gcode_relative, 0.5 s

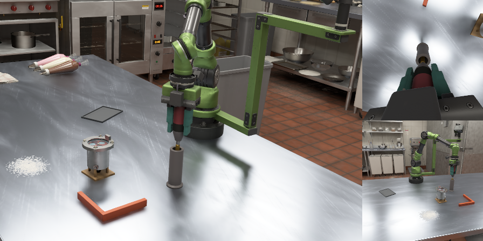R 319 287 175, 1 0 -100, 56 -83 0, 36. Camera 1037 1230 657, -57 -74 -36, -81 59 6

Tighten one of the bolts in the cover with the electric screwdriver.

G91 G1 X5.4 Y-7.4 Z76.7 A0.1 B0.0 C-1.0 S25.6
